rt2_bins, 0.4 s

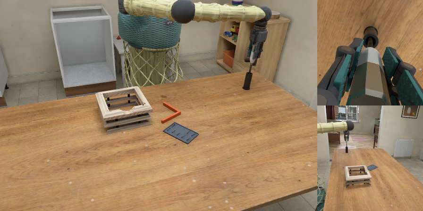R 642 330 227, -1 0 -100, 100 7 -1, 31. Base. Camera 1705 -862 816, -74 39 -54, 46 89 1

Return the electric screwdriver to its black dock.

0 128 129 87 128 128 128 207 128 128 128
